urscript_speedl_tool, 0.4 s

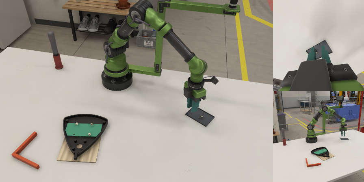R 252 804 786, 4 100 -5, -42 6 90, 22. Camera 878, 0 67 74, 100 0 0

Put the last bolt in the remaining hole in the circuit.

speedl(in_tool([-0.121, -0.045, 0.089, -0.13, 0.18, -0.11]), a=5)
rq_move(194)
